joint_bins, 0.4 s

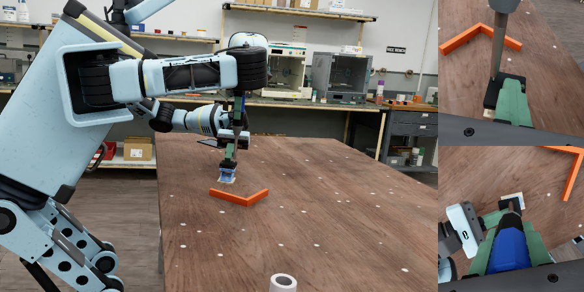R joints 130 17 -85 90 -81 98 -75, 505 -39 227, 0 0 -100, -51 -86 0, 33. L joints 83 17 -53 73 -72 86 -78, 493 -13 77, -45 -75 -48, -85 52 -1, 0. Torso joints 362. Base. Camera 6 -1199 422, 35 91 -23, 94 -34 7

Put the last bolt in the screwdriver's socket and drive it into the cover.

126 129 127 130 126 126 128 2 128 128 128 128 128 128 128 0 128 128 128 128
